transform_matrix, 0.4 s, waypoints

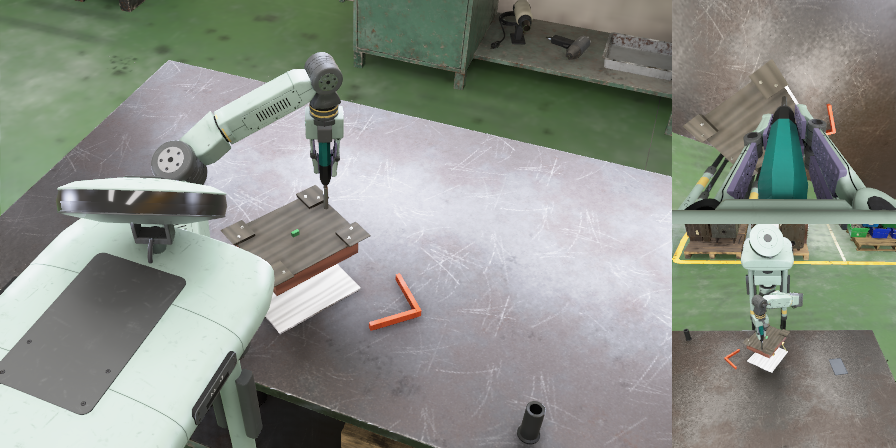R 733 -37 321, -1 1 -100, 42 -91 -1, 27. Base. Camera -530 -610 1448, 67 29 -69, 39 -92 -1
matrix: 0.908 0.418 -0.009 0.733 0.418 -0.908 0.005 -0.037 -0.006 -0.008 -1.000 0.321; gripper: 0.027
base: 0.000 0.000 0.000

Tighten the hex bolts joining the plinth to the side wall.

matrix: 0.909 0.418 -0.009 0.732 0.418 -0.909 0.003 -0.038 -0.007 -0.007 -1.000 0.326; gripper: 0.000
